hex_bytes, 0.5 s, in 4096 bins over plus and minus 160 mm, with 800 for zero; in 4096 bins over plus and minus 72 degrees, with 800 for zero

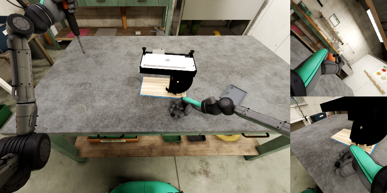R 144 516 325, -68 69 -24, -33 0 94, 17, tips 15 25 124, 15 69 125, 7 44 75, -10 40 66, -21 39 59. L -212 91 529, 88 -9 47, 48 11 -87, 0, tips 36 -63 103, 20 -36 70, 6 -35 69, -9 -32 63, -22 -32 59. Base. Camera 531, 0 77 64, 100 0 0

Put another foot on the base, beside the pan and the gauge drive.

800800800800800800F12801855800811783801800800800800800800800800800800800800800800800FFF8008008008008008007EE7F580A800800800800800800800800800
